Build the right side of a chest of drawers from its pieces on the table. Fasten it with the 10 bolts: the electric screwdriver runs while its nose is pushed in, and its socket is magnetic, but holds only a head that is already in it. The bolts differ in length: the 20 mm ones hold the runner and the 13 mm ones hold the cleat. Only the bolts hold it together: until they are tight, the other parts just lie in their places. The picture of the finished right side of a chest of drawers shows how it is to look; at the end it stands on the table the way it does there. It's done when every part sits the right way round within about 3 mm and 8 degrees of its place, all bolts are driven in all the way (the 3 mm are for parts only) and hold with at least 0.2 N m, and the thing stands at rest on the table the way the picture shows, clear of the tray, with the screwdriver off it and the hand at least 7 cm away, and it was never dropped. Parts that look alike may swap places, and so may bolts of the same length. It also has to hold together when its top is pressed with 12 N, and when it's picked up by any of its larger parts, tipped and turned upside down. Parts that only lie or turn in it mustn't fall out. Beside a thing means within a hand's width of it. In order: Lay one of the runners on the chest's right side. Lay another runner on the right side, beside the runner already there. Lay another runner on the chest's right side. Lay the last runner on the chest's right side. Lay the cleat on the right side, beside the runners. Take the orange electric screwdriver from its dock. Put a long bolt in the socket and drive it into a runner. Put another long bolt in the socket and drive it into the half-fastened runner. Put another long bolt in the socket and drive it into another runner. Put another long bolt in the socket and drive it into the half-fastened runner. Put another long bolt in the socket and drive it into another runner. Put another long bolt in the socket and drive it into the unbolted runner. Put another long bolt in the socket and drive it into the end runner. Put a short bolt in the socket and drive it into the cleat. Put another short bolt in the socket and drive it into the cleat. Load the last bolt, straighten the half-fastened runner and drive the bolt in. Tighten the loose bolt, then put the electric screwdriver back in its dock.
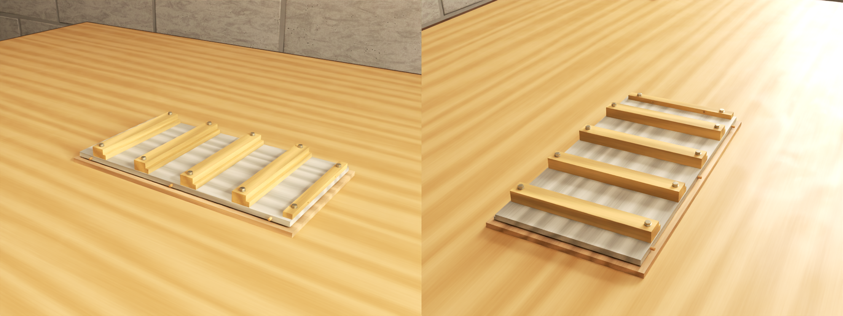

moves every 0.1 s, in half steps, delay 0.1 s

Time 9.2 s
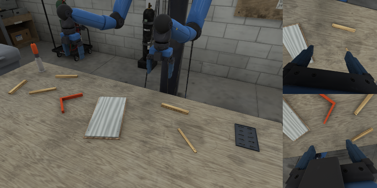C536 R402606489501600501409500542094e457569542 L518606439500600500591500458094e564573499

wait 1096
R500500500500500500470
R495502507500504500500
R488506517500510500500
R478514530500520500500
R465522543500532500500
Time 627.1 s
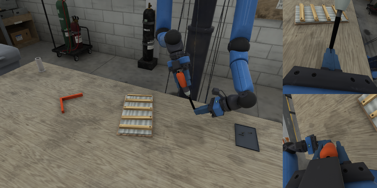C536 R547616428525582449420547537039e530589536 L564649421427560534543500590001e621584474

R501502502
R500498503
R500498503
R500498500
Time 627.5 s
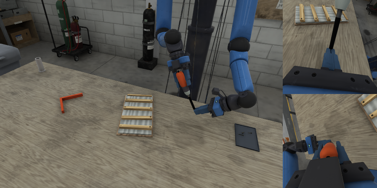C536 R547616428525582449420547537039e530589536 L564649421427559535543500590001e621584474

R500498500
hold
hold
hold
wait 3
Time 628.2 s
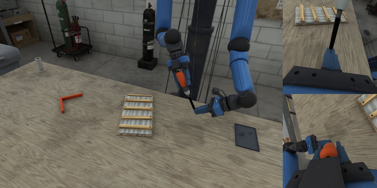C536 R546616428525582449420547537039e530589536 L563649421427559535543500590001e621584474

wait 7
L500498500501500502514
L500498500501500502512
hold
hold
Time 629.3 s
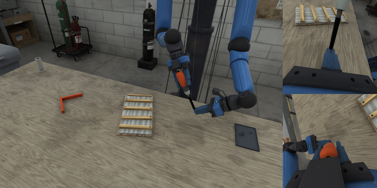C536 R546616428525582448420547537039e530589536 L563649421427559535543500590001e621584473

hold
hold
hold
R498496501 L503498500
R498494501499502498500 L507498499
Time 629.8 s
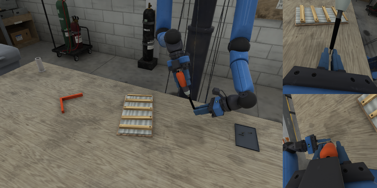C536 R546616428525582449420547537039e530589536 L563648421427558535543500590012e621584473

R496490501 L515496496497500500500
R491486502500500500500 L521496494493504501500
R478486497501500504500 L528498491483514501500
R460488491501500507500 L536500487470522501500
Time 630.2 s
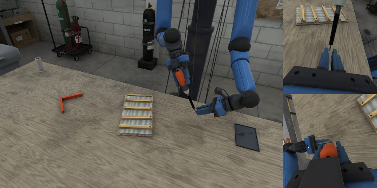C536 R545614429525582449420547537039e530589536 L566648420427559534544502590012e622584474

R439494484503498510500 L540504486458532502500
R424498478505498513500 L541508488450542501500
R413498474505500516500 L545508485447548501500
R409498472505500519500 L546508487447552501500
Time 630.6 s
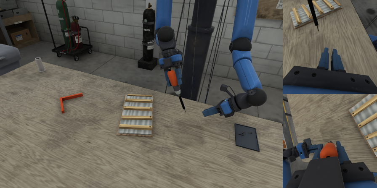C536 R533613425519585451416540537039e528588530 L575649417434568532564528572012e623585474

R407498472508498519500 L547506486447554501500
R404500471508498519500 L546506484449556499500
R404500471506498518500 L546510487452558497500
R404498471506498518500 L546510487454560496500
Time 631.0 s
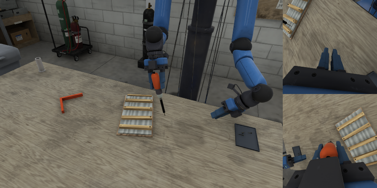C536 R512614419507590456411526538039e523584520 L585650414446580527584549525012e624585475

R407496472506498518500 L547508486456562496500
R409496472506500518500 L549508485459562494500
R409498472508500519500 L549508485463564491500
R412500475508498517500 L547508486465566492500
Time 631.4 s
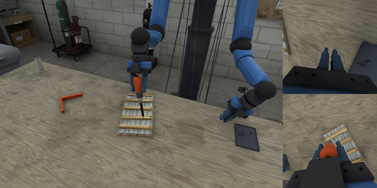C536 R491614412496592462408512538039e516579509 L596652410460589520583545468012e625586477

R426504480505498513500 L549508487467568490500
R445506485504498512500 L549508487469568489500
R467508490503500508500 L546506487473568488500
R485508497 L546506487475570487500
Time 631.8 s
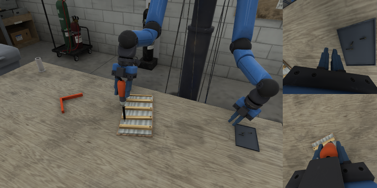C536 R474616407486593467407499537039e510573502 L607654407475596514556525421012e626586478

R494506499 L547506486479570486500
R500504500 L550506486482570484500
L546504487485564484500
L537504489487556487500
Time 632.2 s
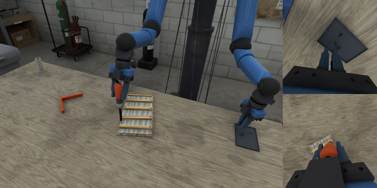C536 R472618407485593467407498537039e509571500 L617656404491599507508507401012e626587479

R500496500 L527504492490540490500
L516502495495524494500
L507500499498512497500
L503500500499504498500
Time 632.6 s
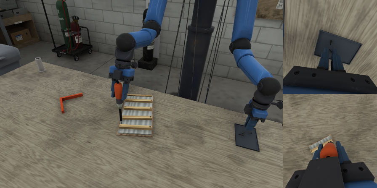C536 R472618406485593467407498537039e509571500 L624657402500600501476501403012e626587480

hold
hold
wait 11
R500498500
R500502500
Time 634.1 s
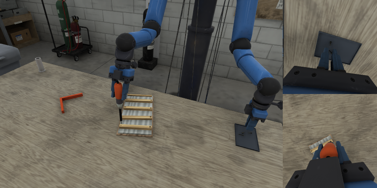C536 R472618406485593467407498537039e509571500 L624657402501600501474501403012e626587480

R500504500
R498504501
R498502501
hold
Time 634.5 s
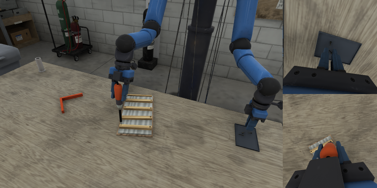C536 R471619406485593467407498537039e509571500 L624657402501600501474501403012e626587480

R500500500
R500502500
hold
hold
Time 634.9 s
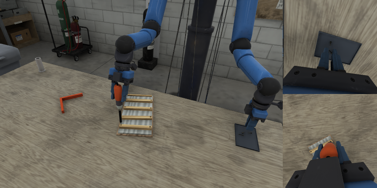C536 R471620406485593467407498537039e509571500 L624657402501600501474501403012e626587480

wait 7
R500500500
R498502501
R498502501
hold
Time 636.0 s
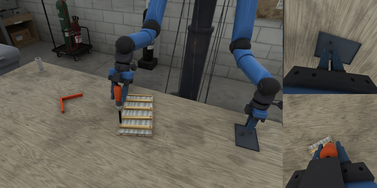C536 R471620406485593467407498537039e509571500 L624657402501600501474501403012e626587480

R500500500
hold
hold
hold
hold
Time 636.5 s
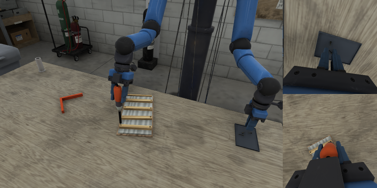C536 R471621406485593467407498537039e509571500 L624657402501600501474501403012e626587480

hold
R501496502500500503500
hold
hold
R498502501
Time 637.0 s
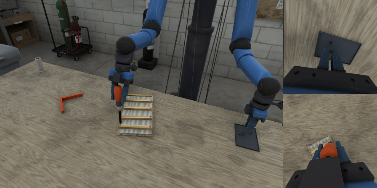C536 R471621406485593467407498537039e509571500 L624657402501600501474501403012e626587480

R498506501
R498504501
R501502502
hold
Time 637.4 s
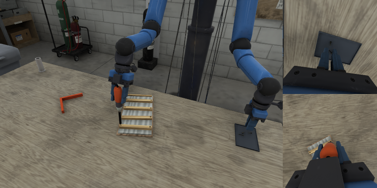C536 R471622406485593467407498537039e509571500 L624657402501600501474501403012e626587480

hold
R500498500
hold
hold
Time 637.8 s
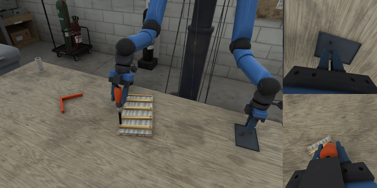C536 R471622406485593467407498537039e509571500 L624657402501600501474501403012e626587480

hold
hold
hold
hold
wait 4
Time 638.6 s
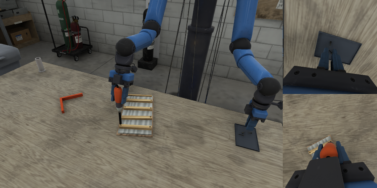C536 R471622406485593467407498537039e509571500 L624657402501600501474501403012e626587480

hold
hold
hold
hold
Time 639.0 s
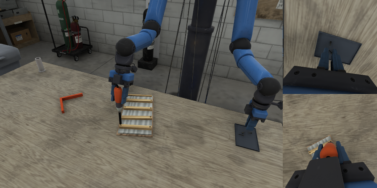C536 R471622406485593467407498537039e509571500 L624657402501600501474501403012e626587480

hold
hold
hold
hold
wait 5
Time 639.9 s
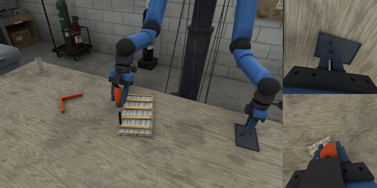C536 R471622406485593467407498537039e509571500 L624657402501600501474501403012e626587480

hold
hold
hold
hold
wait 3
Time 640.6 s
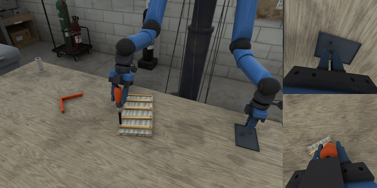C536 R471622406485593467407498537039e509571500 L624657402501600501474501403012e626587480

hold
hold
hold
hold
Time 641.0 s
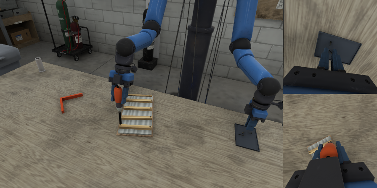C536 R471622406485593467407498537039e509571500 L624657402501600501474501403012e626587480

hold
hold
hold
hold
hold
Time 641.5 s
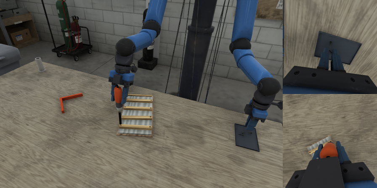C536 R471622406485593467407498537039e509571500 L624657402501600501474501403012e626587480

hold
R498500501 L503504500
R498502501 L506510501
R501506502 L509518498
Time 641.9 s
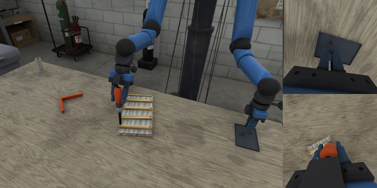C536 R471623406485593467407498537039e509571500 L624658402501600501474501403012e626587480

R501510502 L512524499
R500512503 L509524498
R497514502 L504520499
R498514501 L500514500
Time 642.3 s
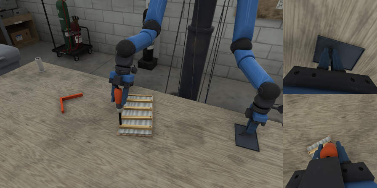C536 R471624406485593467407498537039e509571500 L626663402501600501474501403012e627586479

R498514501 L498510501
hold
L499502498
hold
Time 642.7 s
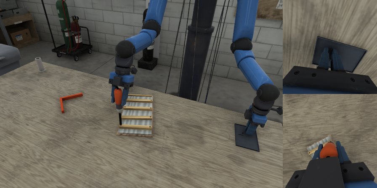C536 R471625406485593467407498537039e509571500 L626665402501600501474501403012e627586479

R498512501
hold
L500500500500500500495
hold
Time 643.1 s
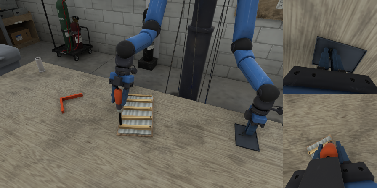C536 R471625406485593467407498537039e509571500 L626665402501600501474501403012e627586478

hold
hold
L499500498500500500497
hold
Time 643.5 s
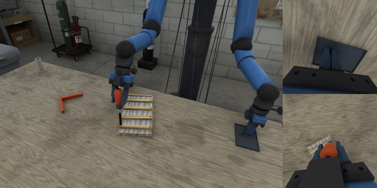C536 R471625406485593467407498537039e509571500 L626665402500600500474501403006e627586479

hold
L497500500500500500509
hold
R498512501
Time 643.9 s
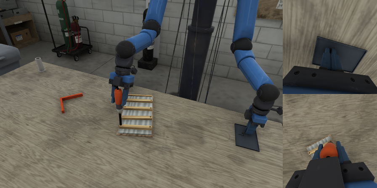C536 R471625406485593467407498537039e509571500 L626665402500600500474500403006e627586479

hold
R498510501
L502500499
hold
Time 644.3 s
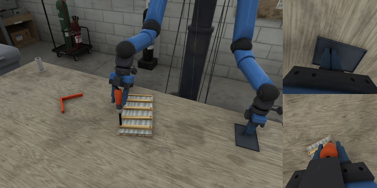C536 R471625406485593467407498537039e509571500 L626665402500600500474500403006e627586479

L503500498
R497512500
L502502499500500500515
L499502498502500499504
